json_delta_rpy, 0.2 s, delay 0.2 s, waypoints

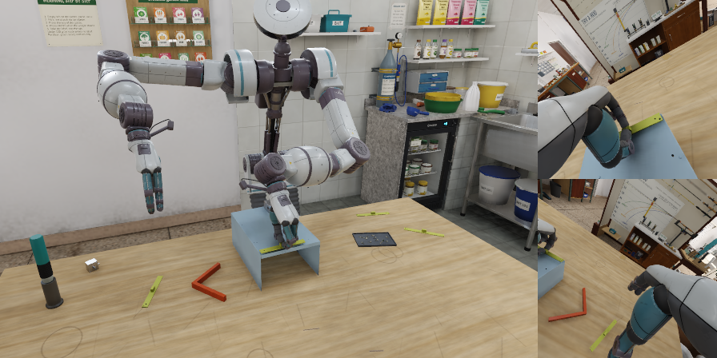R 582 -605 309, 0 0 -100, 100 0 0, 119, tips 21 -13 152, 30 130 154, 6 130 154. L 721 -244 141, 9 0 -100, -98 -17 -9, 0, tips 25 -46 133, 27 -70 135, 9 -56 78. Base. Camera 1628 -609 752, -88 31 -37, 33 94 -1

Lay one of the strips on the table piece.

{"right": {"position": {"x": 0.3, "y": 0.0, "z": 0.0}, "rotation": {"roll": 0.0, "pitch": 0.0, "yaw": 0.1}, "index": {"index_x": 0.0, "index_y": -0.1, "index_z": 0.0}, "middle": {"middle_x": 0.0, "middle_y": -0.1, "middle_z": 0.0}}, "left": {"position": {"x": 0.1, "y": -0.2, "z": -2.1}, "rotation": {"roll": -0.1, "pitch": -0.4, "yaw": -0.5}, "grip": 0.01, "thumb": {"thumb_x": 1.5, "thumb_y": -7.1, "thumb_z": -3.0}, "index": {"index_x": 1.5, "index_y": 6.9, "index_z": -3.5}, "middle": {"middle_x": 0.0, "middle_y": 0.5, "middle_z": 0.4}}}
